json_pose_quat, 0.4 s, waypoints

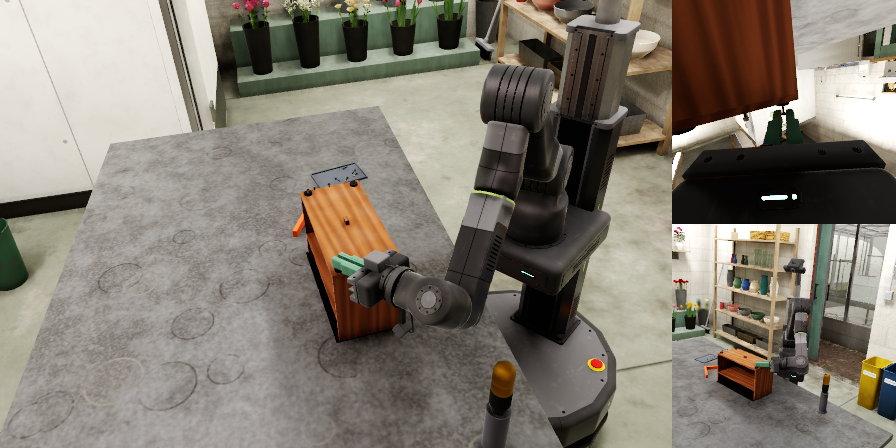R 628 -104 205, -1 -99 -14, 100 -2 4, 6. Base. Camera 1167 478 867, -55 -60 -59, -69 72 -8
{"arm": {"position": [0.628, -0.104, 0.205], "rotation": [0.471, 0.545, 0.520, -0.459], "gripper": 0.006}, "base": [0.000, 0.000, 0.000]}

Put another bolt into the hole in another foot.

{"arm": {"position": [0.627, -0.105, 0.201], "rotation": [0.470, 0.546, 0.520, -0.459], "gripper": 0.000}}
